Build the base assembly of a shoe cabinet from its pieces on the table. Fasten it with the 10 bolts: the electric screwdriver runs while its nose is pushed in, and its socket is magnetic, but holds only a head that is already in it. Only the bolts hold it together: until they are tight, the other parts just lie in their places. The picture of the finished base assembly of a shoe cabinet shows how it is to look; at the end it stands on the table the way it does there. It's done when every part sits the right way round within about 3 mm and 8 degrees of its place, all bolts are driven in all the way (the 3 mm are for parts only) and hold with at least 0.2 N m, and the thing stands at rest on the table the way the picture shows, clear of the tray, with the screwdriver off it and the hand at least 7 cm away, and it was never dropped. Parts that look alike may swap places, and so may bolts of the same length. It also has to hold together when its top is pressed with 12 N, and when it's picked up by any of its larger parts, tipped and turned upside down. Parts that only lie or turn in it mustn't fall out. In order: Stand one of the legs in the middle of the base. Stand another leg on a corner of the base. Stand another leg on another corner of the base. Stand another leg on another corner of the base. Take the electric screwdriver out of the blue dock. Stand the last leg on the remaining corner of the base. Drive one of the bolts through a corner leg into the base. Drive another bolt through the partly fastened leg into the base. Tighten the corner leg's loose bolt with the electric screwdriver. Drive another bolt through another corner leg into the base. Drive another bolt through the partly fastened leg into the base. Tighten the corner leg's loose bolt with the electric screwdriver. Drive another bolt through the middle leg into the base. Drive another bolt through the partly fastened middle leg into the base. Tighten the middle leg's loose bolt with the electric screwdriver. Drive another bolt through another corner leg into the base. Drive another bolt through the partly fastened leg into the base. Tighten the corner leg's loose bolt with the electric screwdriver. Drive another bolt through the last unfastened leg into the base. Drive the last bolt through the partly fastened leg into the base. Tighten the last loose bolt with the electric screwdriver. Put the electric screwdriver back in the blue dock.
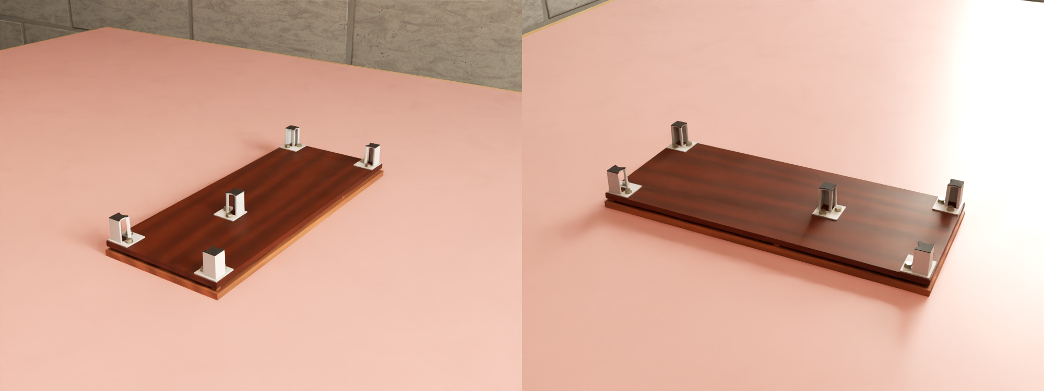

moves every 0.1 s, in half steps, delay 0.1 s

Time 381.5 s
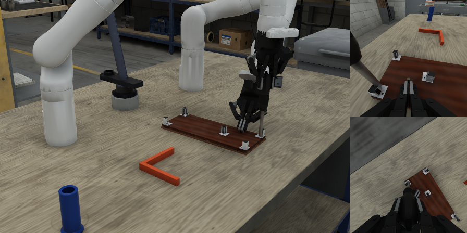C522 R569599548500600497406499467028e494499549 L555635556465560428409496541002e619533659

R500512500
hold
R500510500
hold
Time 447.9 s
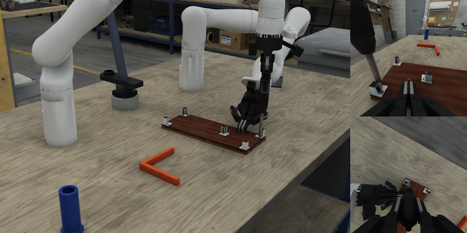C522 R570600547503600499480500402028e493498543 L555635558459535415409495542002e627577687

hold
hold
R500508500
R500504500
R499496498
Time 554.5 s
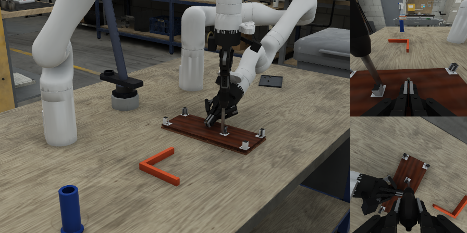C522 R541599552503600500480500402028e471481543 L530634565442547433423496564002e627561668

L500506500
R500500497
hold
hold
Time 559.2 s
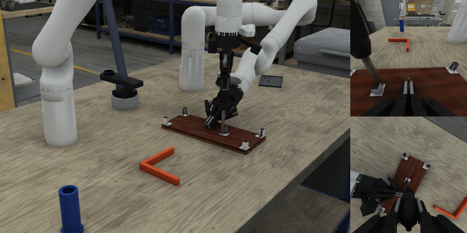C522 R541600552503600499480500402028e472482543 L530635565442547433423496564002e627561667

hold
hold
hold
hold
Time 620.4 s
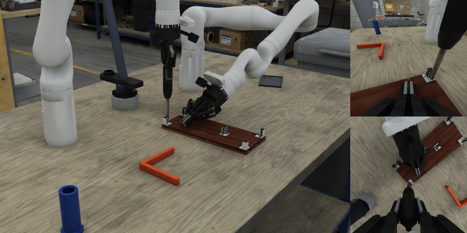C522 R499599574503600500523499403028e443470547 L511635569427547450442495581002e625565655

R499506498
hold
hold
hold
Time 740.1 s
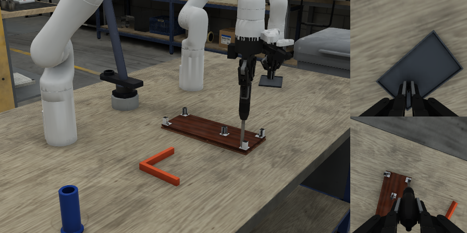C522 R553599529503600499465500406028e479488531 L610639704497600499418497443010e575490715

hold
L500500500
hold
L500496500
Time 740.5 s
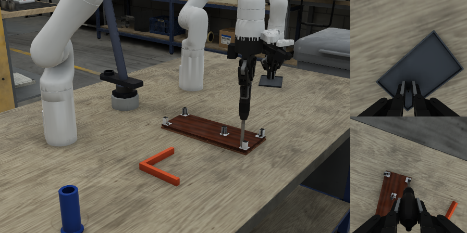C522 R553599529503600499465500406028e479488531 L610640704497600499418497443011e576490714

L500492500
L497488505500500500503
L491488515501498502503
L488490520503498500495
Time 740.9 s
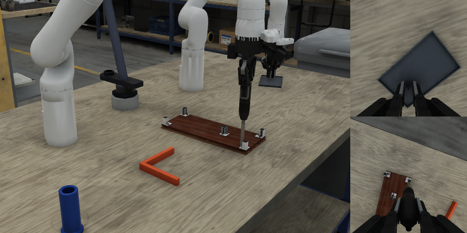C522 R553599529503600499465500406028e479488531 L609638705497600499418497442014e573488714

L488496520
L489500514
hold
hold
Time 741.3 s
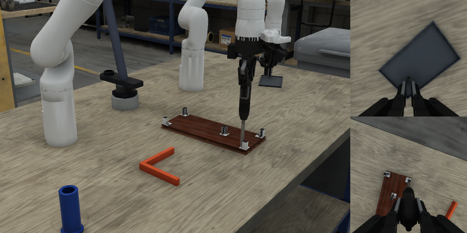C522 R553599529503600499465500406028e479488531 L607637708497600500419498442009e571487715

hold
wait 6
Le516490453
hold
hold
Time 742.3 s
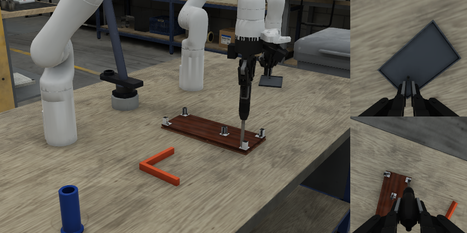C522 R553599529503600499465500406028e479488531 L607637708497600500418497442009e573486710

hold
hold
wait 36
L500502500
L500506500
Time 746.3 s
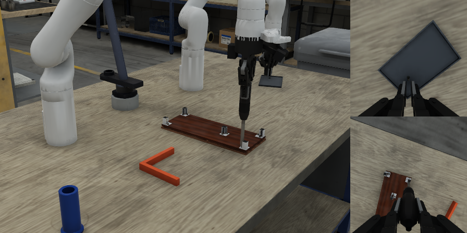C522 R553599529503600499465500406028e479488531 L607637708497600500419498442009e574486709

L498508501
L500510500
L500510500
L500510500
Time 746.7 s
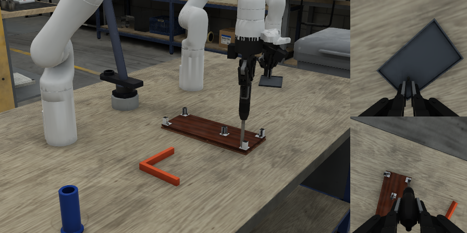C522 R553599529503600499465500406028e479488531 L607639708497600500419498442009e575487710

L500508500500500500491
hold
hold
hold
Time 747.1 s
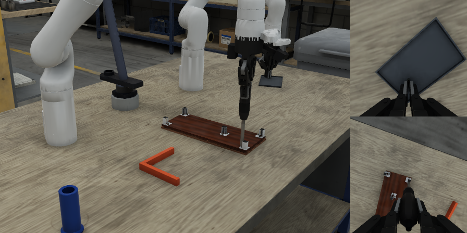C522 R553599529503600499465500406028e479488531 L607640708497600500419498442002e576488710

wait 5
L498502501
L498496501
L498490501
L502484499
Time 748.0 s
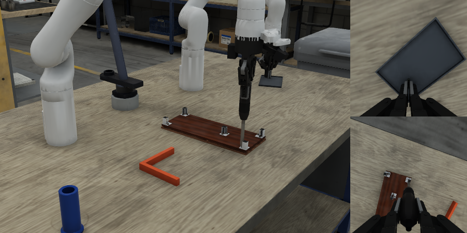C522 R553599529503600499465500406028e479488531 L607639709497600500419498442002e575487710

L500486500
hold
hold
hold
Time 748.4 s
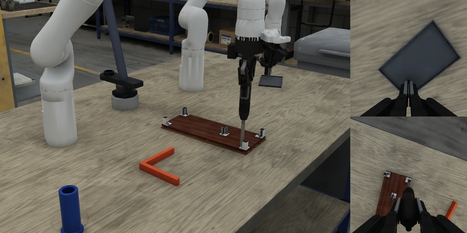C522 R553599529503600499465500406028e479488531 L607637709497600500419498442002e573486710

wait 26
L500496497
L499490493
L494482479497504503500
L489480460495508504500
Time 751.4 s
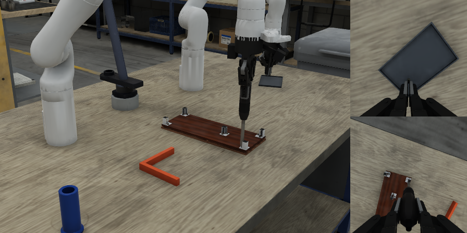C522 R553599529503600499465500406028e479488531 L606635706496600499418496443002e572485709

L484478439494514505500
L476480416491520508500
L470482403488522507500
L471484397488522507500
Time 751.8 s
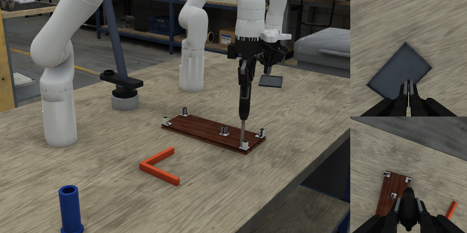C522 R553599529503600499465500406028e479488531 L602631690492599494412490454002e569482705

L471484395486522509500
L473486393485522507500
L473488393485522507500
L470490393485522507500
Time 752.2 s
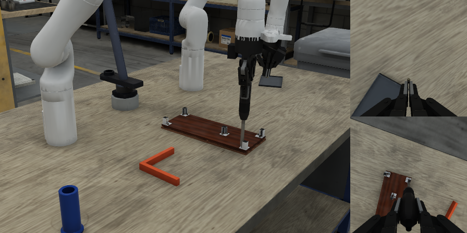C522 R553599529503600499465500406028e479488531 L595627668485598487406482470002e570481700

L469492391484524505500
L470490393483522504500
L470492393484522505500
L473494393484522505500
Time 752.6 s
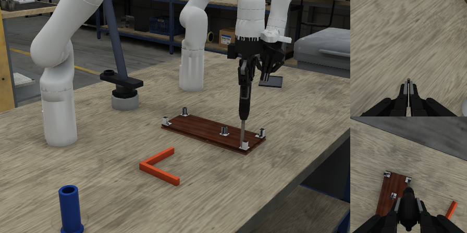C522 R553599529503600499465500406028e479488531 L589625646479596479403476489002e575483696

L473496393483522504500
L471494395481520502500
L473496393481520502500
L472498392481520502500
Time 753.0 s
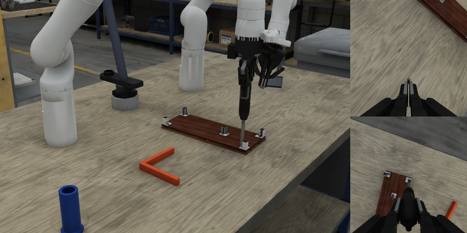C522 R553599529503600499465500406028e479488531 L582624623473592472404474507002e584488691

L472498392481522502500
L472496392480520501500
L472498392480520501500
L470500393482520499500
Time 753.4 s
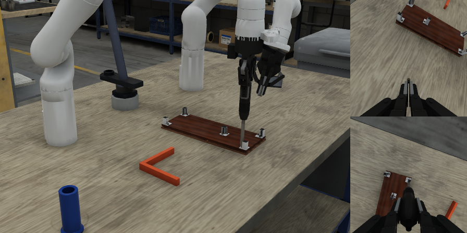C522 R553599529503600499465500406028e479488531 L576623601467587464407475526002e594495682

L471502395482520499500
L473502393479518499500
L473504393479518499500
L473504393480518498500
